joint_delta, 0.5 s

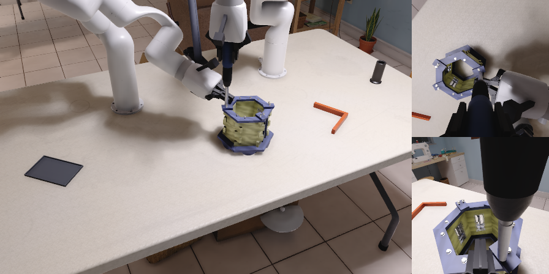R joints 92 -33 -63 166 -171 40 151, 378 -67 916, 73 58 -36, 59 -80 -11, 0. L joints 29 13 24 86 -6 82 11, 405 -83 1085, 0 1 -100, -68 -73 0, 34. Camera 1307 -566 1572, -72 33 -62, 42 91 0

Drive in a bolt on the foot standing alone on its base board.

R508509490500500497506501 L498498499514503488498466
